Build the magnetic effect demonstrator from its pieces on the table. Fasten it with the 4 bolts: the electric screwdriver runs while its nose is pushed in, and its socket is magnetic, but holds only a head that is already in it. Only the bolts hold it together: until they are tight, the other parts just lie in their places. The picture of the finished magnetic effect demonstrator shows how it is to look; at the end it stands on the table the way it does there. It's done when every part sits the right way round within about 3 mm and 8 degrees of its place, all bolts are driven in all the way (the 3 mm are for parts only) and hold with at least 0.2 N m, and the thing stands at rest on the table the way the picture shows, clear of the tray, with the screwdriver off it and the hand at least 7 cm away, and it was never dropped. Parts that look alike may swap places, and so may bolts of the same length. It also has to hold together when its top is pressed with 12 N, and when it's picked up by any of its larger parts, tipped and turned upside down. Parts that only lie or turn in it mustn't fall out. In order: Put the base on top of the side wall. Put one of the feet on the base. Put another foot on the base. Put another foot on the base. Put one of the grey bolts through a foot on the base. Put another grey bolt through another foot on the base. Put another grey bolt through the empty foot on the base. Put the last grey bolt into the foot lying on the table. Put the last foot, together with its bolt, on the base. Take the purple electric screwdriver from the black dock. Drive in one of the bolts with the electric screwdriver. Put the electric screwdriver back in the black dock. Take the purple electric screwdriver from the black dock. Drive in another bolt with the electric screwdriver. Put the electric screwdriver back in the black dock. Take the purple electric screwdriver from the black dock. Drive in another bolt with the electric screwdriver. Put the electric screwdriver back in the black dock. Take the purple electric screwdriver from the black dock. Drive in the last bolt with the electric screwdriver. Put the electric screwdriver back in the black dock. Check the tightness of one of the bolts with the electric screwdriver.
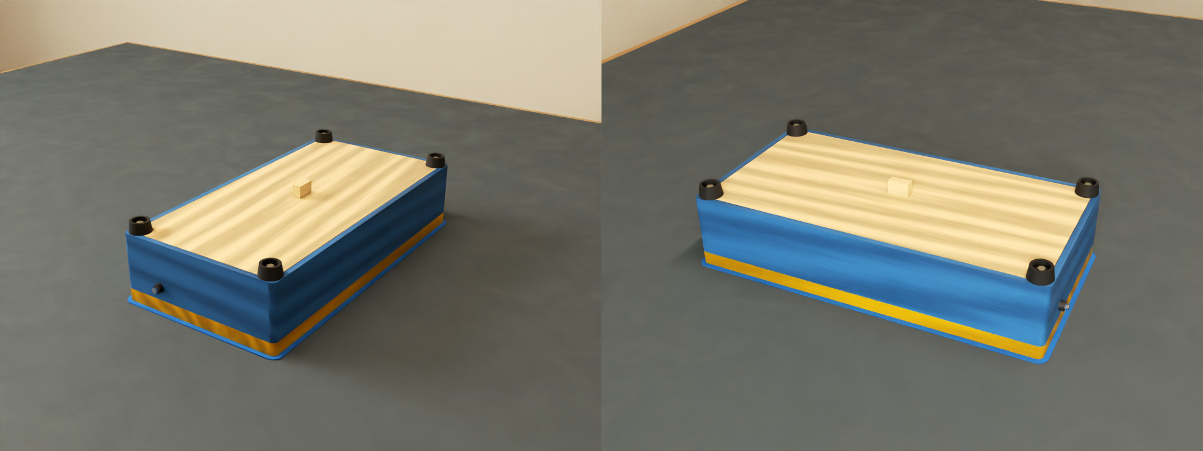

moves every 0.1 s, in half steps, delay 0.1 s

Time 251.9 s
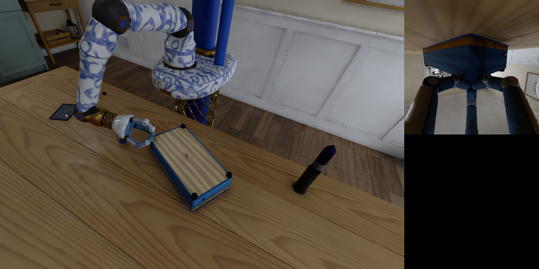C543 R470624376596524485525451583005t500488631i509504631m492504630e442537403

Rt500498500
Rt500497500i502501500m498501500
Rt500496500
R500498500i502501500
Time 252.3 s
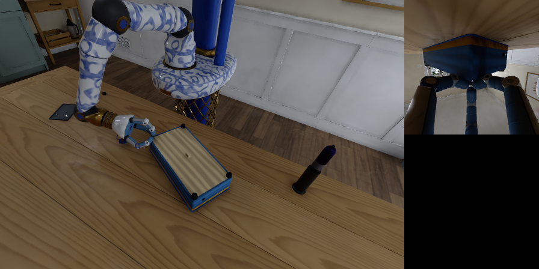C543 R470624376596524485525451583009t500486631i510505631m490505630e442537403

R500496500t500493501i505503501m494503501
R500494500500500502500t500494502m494504502
R500490500493496507500t500498502i504503502
R498486500486490515500
